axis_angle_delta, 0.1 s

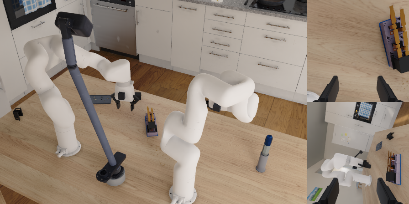R 470 -241 270, 0 100 0, 26 0 -97, 70. L 348 142 153, 0 0 -100, 22 -98 0, 70. Camera -847 -647 1240, 71 37 -60, 46 -89 0

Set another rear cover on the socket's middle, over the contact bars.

right position: 0.0 0.0 0.0
left position: -0.7 4.9 0.8; rotation: 0.07 0.02 -1.00 6.5
